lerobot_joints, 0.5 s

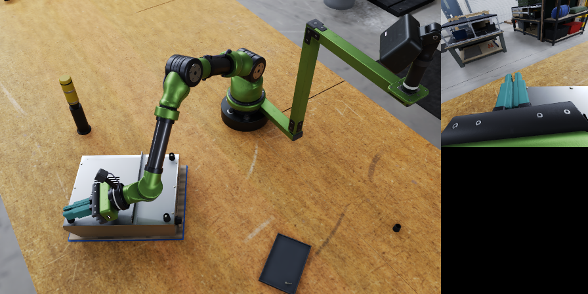R joints -15 57 15 80 -139 69 -65, 655 125 107, 89 -39 -24, -39 -92 3, 5. Camera 634 804 997, -36 -55 -75, -83 56 -1
{"j1.pos": -15.0, "j2.pos": 57.1, "j3.pos": 14.6, "j4.pos": 80.4, "j5.pos": -138.5, "j6.pos": 68.7, "j7.pos": -65.5, "grip.pos": 5}

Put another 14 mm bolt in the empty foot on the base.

{"j1.pos": -15.0, "j2.pos": 57.3, "j3.pos": 14.4, "j4.pos": 80.5, "j5.pos": -138.8, "j6.pos": 68.7, "j7.pos": -65.1, "grip.pos": 0}
